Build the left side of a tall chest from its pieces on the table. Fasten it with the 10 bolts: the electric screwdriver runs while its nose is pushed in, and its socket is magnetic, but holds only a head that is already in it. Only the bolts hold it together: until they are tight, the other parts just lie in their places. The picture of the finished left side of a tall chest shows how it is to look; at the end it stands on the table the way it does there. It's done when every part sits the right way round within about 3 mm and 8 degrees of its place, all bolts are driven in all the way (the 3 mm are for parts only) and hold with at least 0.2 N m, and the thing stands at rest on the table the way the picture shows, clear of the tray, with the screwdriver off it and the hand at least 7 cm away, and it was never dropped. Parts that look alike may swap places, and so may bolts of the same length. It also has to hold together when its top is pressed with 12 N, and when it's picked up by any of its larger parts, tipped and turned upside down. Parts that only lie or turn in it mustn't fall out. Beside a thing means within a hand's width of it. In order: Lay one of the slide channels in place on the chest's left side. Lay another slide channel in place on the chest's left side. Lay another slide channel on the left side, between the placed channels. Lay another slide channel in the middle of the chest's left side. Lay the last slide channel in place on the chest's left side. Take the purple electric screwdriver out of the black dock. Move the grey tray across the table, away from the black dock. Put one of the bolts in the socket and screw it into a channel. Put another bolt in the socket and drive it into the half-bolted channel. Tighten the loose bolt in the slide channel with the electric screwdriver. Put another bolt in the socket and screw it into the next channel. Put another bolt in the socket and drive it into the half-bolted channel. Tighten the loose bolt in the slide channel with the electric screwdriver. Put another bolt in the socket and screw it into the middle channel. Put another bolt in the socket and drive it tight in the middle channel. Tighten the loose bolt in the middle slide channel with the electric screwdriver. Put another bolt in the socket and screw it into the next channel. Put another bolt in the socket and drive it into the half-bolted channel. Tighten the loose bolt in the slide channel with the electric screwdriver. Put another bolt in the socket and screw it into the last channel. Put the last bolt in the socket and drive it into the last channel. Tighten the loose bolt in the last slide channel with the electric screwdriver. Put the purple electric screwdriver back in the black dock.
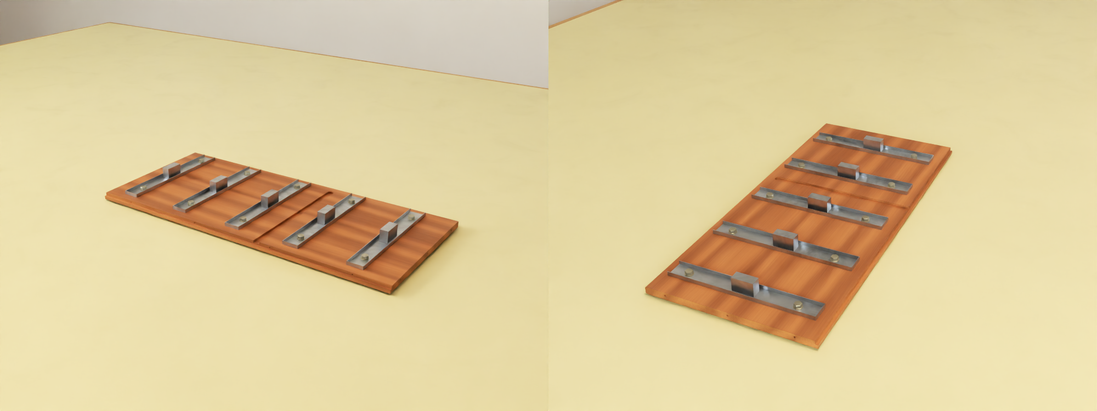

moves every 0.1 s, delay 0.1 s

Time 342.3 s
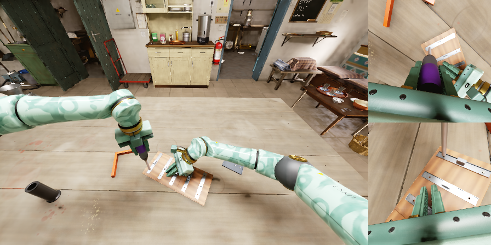C543 R479644314433571479471500596009e576586288 L457607319501600499590500543033e391542291

hold
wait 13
L500500500
L501501500
L501501500
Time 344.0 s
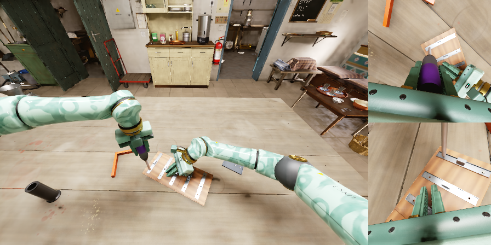C543 R479644314433571479471500596009e576586288 L457608319501600499590500543033e391542291

hold
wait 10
L500502500
L500505500
L500506500
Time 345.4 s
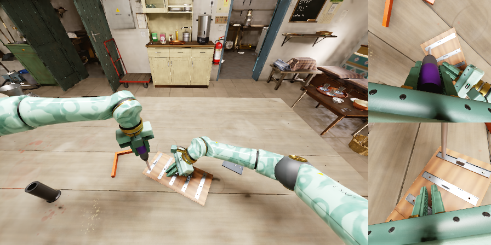C543 R479644314433571479471500596009e576586289 L457608319501600499590500543033e391542291

hold
hold
hold
hold
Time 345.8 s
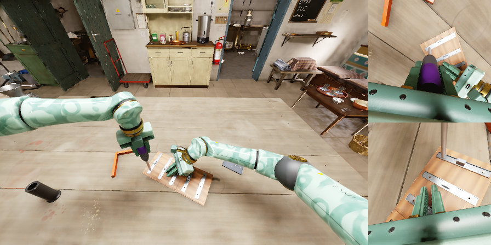C543 R479644314433571480471500596009e576586289 L458609319501600499590500543033e391543291

hold
hold
hold
hold
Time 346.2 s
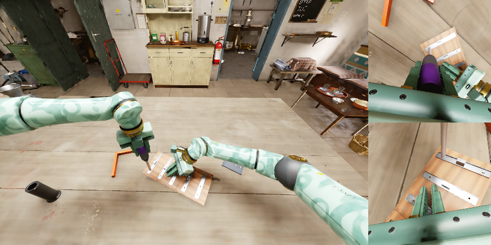C543 R479644314433571480471500596009e576586289 L458609319501600499590500543033e391543291

hold
hold
hold
hold
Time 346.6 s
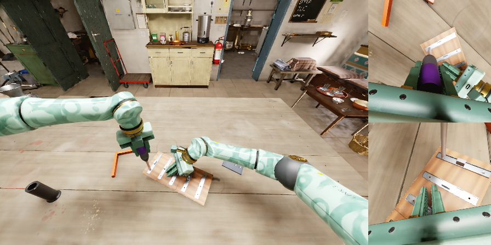C543 R479644314433571480471500596009e576586289 L458609319501600499590500543033e391543291

hold
L500502501
L500500501
L500499501
